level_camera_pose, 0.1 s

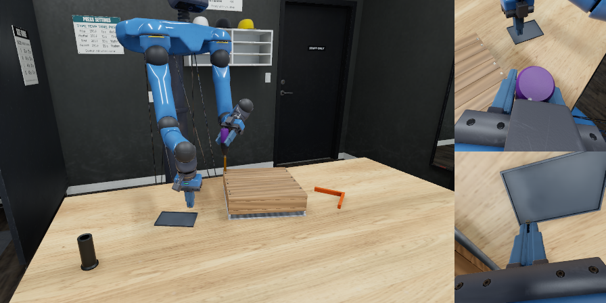R -146 499 935, 2 99 17, -99 0 12, 2. L -22 318 1170, -49 63 -60, -77 0 63, 41. Base. Camera 1317, 0 30 95, 100 1 0
R464625484502599517401500512002 L494580542451563440423500563041 B500500500

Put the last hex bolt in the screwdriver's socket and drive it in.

R464625484502599517401500511003 L494580543451563440423500563031
